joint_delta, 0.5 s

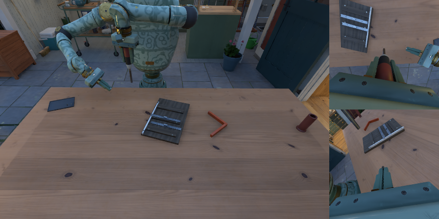R joints 38 71 -53 112 -79 47 -61, 428 -219 124, 21 77 -60, 88 -41 -22, 2. L joints 110 -2 -86 78 140 -118 -75, 454 -74 317, 0 0 -100, -27 -96 0, 32. Torso joints 308. Base. Camera 1191 106 690, -72 0 -69, -1 100 1

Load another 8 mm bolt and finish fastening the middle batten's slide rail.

R430331565474601417281499 L500499500498500499499490 B500500500
